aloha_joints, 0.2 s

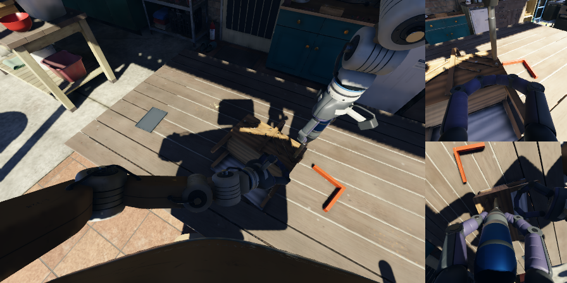R joints 118 34 -118 108 -72 17 41, 382 -269 288, 0 0 -100, -50 86 0, 23, tips 0 -21 145, 0 19 145. L joints 42 -5 -96 79 12 -30 138, 351 -223 176, 46 -80 -38, -87 -50 0, 0, tips 0 5 130, 0 -5 130. Torso joints 582. Base. Head 0 55. Camera 89 -3 680, 57 0 -82, 0 -100 0
[0.739, -0.079, -1.683, 1.381, 0.211, -0.521, 2.406, 0.00, 0.000, 0.005, 0.130, 0.000, -0.005, 0.130, 2.063, 0.602, -2.058, 1.893, -1.254, 0.304, 0.718, 0.19, 0.000, -0.021, 0.145, 0.000, 0.019, 0.145, 0.582, 0.000, 0.000, 0.000, 0.000, 0.959]

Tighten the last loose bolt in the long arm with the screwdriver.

[0.739, -0.079, -1.684, 1.381, 0.213, -0.520, 2.405, 0.00, 0.000, 0.003, 0.128, 0.000, -0.001, 0.127, 2.060, 0.592, -2.059, 1.890, -1.259, 0.308, 0.722, 0.07, 0.000, 0.000, 0.136, 0.000, -0.010, 0.131, 0.582, 0.000, 0.000, 0.000, 0.000, 0.958]
